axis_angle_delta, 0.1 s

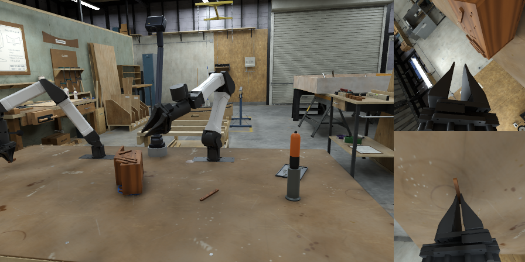R 256 -638 39, 4 1 -100, -29 96 0, 5. L 348 76 195, 71 -65 -28, 41 70 -59, 21. Camera 1331 450 419, -96 -17 -21, -17 99 -3

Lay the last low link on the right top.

right position: 0.7 3.1 2.4; rotation: 0.15 -0.65 -0.74 4.5; gripper: 0.0
left position: -1.3 -0.4 1.7; rotation: 0.23 -0.88 -0.42 17.7
